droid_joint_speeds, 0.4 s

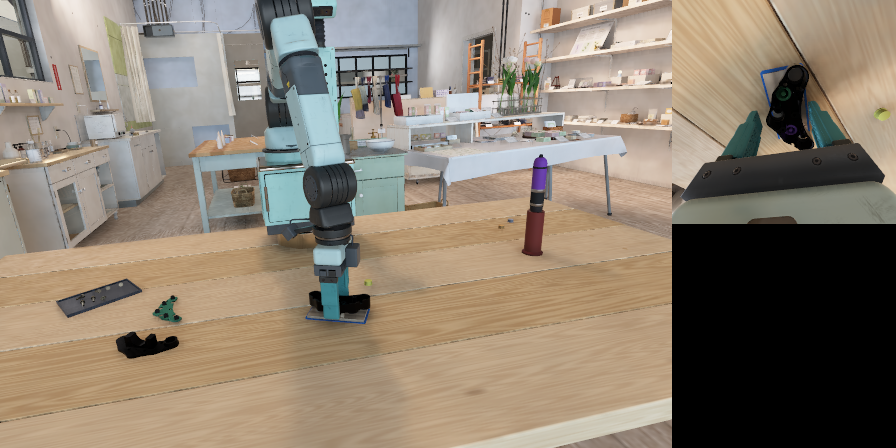R joints 5 58 9 102 -21 22 -45, 478 -13 30, 0 0 -100, -90 44 0, 66. Camera 1149 -133 392, -94 18 -29, 20 98 -6

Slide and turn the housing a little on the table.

[0.00, 0.01, 0.00, -0.01, 0.00, 0.00, 0.00, 0.36]
